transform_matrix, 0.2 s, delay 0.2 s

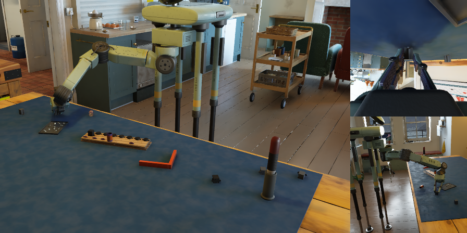R 655 -422 33, -37 -70 -61, 89 -46 0, 22. Base. Camera 1797 1035 707, -79 -49 -37, -53 85 2
matrix: 0.280 0.886 -0.370 0.655 0.536 -0.464 -0.705 -0.422 -0.796 -0.001 -0.605 0.033; gripper: 0.022
base: 0.000 0.000 0.000

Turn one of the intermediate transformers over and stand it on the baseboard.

matrix: 0.285 0.882 -0.376 0.655 0.534 -0.472 -0.702 -0.422 -0.796 -0.001 -0.605 0.036; gripper: 0.030
